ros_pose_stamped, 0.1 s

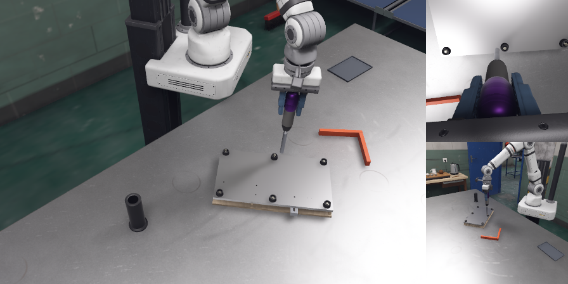R 388 -333 974, -1 -1 -100, -98 -21 1, 34. Base. Camera 449 -1152 1651, -22 67 -71, 95 31 0
pose: {position: {x: 0.3881, y: -0.3330, z: 0.9739}, orientation: {x: 0.777, y: -0.629, z: -0.001, w: 0.006}}
gripper: {position: 0.0340}
base: {forward: 0.0000, left: 0.0000, turn_left: 0.000}

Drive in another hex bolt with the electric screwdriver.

pose: {position: {x: 0.3878, y: -0.3325, z: 0.9746}, orientation: {x: 0.777, y: -0.629, z: -0.001, w: 0.005}}
gripper: {position: 0.0004}
base: {forward: -0.0001, left: 0.0000, turn_left: 0.000}
